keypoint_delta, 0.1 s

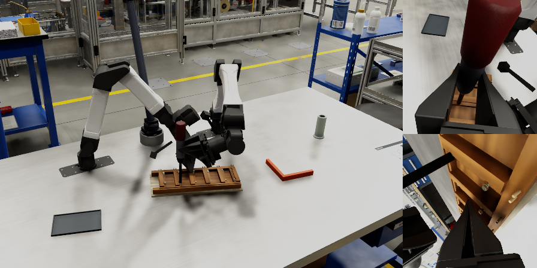R -20 827 1256, 54 58 -62, -25 81 54, 0. L -51 701 1203, -92 35 -14, -14 2 99, 29. Camera 873, 1 48 88, 100 -2 0

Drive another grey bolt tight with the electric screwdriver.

R500500500501496498499504502 L500481503498492489495490509
